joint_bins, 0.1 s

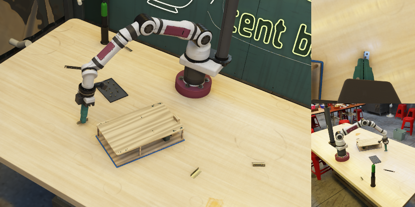R joints 30 61 68 -11 48 -18, 484 -271 18, 16 -7 -99, -42 -91 0, 0. Camera 1498 624 1301, -66 -36 -66, -52 85 5

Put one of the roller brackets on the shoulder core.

128 126 130 128 128 128 0
